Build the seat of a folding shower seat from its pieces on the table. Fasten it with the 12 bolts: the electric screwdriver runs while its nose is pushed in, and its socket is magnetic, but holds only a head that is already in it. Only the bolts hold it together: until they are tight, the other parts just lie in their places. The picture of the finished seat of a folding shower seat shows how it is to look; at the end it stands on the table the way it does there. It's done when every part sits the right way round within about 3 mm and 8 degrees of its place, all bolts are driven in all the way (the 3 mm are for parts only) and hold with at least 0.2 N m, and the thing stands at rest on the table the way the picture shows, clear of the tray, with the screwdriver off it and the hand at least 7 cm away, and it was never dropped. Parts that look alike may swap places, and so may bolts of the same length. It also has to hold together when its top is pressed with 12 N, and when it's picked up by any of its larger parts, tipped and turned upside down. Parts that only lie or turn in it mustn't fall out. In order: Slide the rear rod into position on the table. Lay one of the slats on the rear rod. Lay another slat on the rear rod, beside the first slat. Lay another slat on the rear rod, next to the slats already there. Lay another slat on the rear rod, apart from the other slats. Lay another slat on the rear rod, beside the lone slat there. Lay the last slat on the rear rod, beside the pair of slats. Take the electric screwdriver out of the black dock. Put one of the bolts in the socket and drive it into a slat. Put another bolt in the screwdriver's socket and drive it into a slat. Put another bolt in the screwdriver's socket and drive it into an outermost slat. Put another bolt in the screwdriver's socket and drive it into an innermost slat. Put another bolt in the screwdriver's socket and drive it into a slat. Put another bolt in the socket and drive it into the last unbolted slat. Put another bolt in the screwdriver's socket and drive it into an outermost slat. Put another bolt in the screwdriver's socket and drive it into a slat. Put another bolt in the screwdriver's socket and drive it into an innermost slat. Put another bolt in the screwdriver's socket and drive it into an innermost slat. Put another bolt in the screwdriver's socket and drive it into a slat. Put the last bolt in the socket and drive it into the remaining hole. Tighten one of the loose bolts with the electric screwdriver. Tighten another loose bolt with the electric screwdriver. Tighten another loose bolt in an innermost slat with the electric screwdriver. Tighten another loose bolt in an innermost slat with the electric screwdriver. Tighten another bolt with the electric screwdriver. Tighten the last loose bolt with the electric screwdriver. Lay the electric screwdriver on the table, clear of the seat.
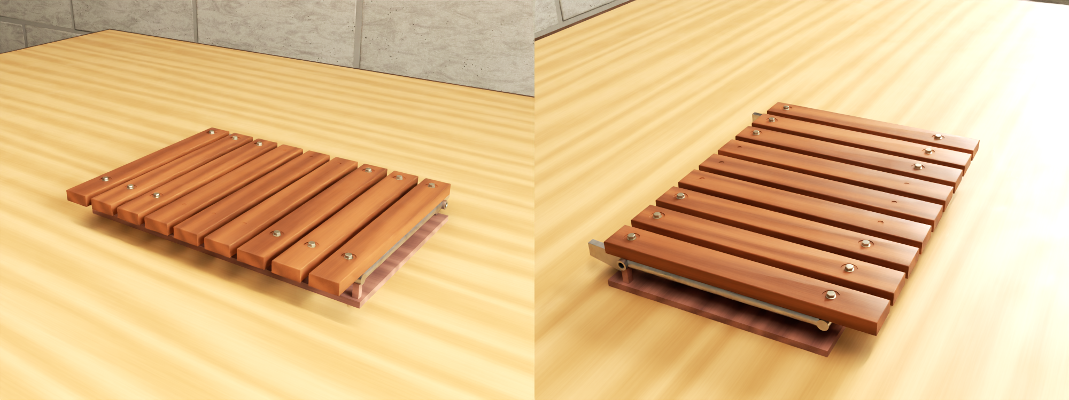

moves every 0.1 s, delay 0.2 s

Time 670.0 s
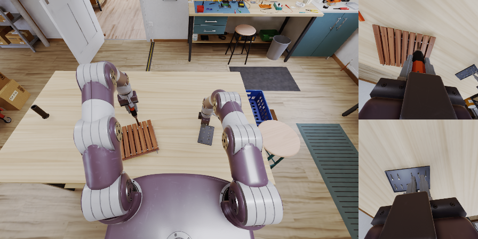C556 R541721383500600500519500598012e543610339 L432680384500600498595500531031e440576333

hold
hold
hold
L501498498
hold
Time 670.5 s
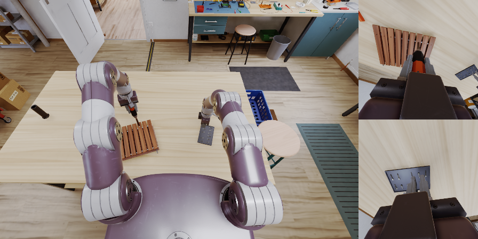C556 R541721383500600500519500598012e543610339 L432680384500600498595500531031e440576333

hold
hold
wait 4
L500497499
hold
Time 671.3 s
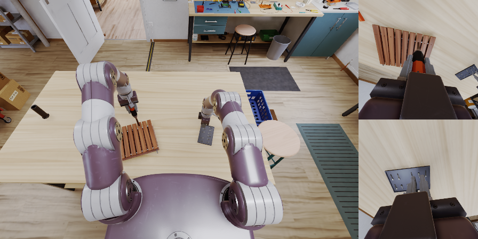C556 R541721383500600500519500598012e543610339 L432680384500600498595500531031e440576333

L500499499
hold
L501500498
hold
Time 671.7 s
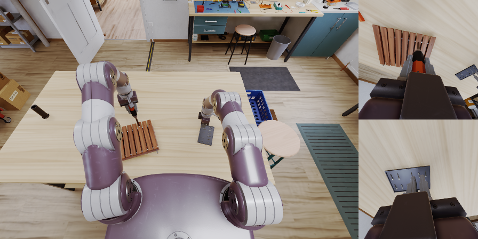C556 R541721383500600500519500598012e543610339 L432680384500600498595500531031e440576333

L501499499
L501499499
hold
L500499499
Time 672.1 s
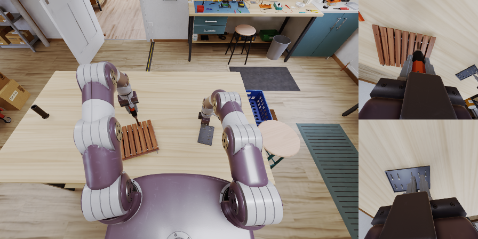C556 R541721383500600500519500598012e543610339 L432681384500600498595500531031e440577333

L500499499
L501500498
L501500498
L501500499
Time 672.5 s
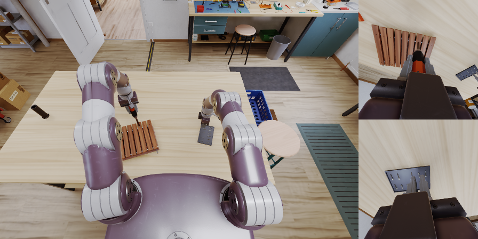C556 R541721383500600500519500598012e543610339 L432682384500600498595500531031e440577333

L501501499
L501501498
L501500498
L501498499
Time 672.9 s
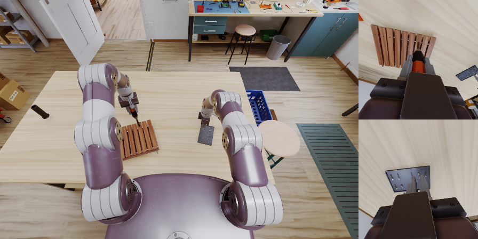C556 R541721383500600500519500598012e543610339 L432683384500600498595500531031e440578334

L500498499
L500498499
hold
hold
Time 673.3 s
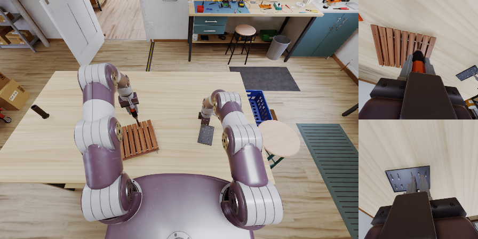C556 R541721383500600500519500598012e543610339 L432683384500600498595500531031e440578334

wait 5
L500498499
L499498499
L499498498
L500499498
L502499497
hold
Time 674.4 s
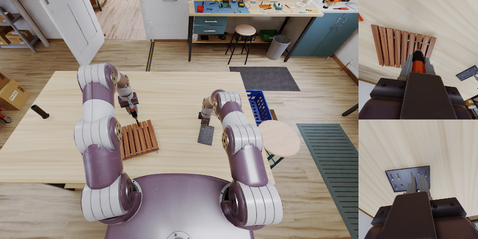C556 R541721383500600500519500598012e543610339 L432683384500600499595500531031e440577334

L503499499
L502499500500500500500
L501499501
hold
